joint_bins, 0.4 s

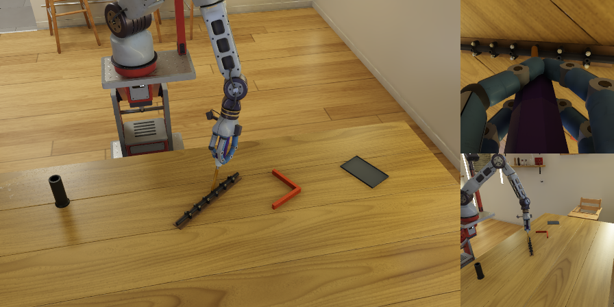R joints -35 47 111 -44 27 -53, 682 234 140, 21 -24 -95, -58 75 -32, 0, tips 21 0 143, 18 9 146, -18 4 143, -18 -6 145. Torso joints 530. Base. Camera 1806 4 1125, -74 17 -64, 22 98 1

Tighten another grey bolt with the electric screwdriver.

143 120 128 180 120 66 0 128 128 128 128 128 128 128 128 128 128 128 128 128 128 128 128
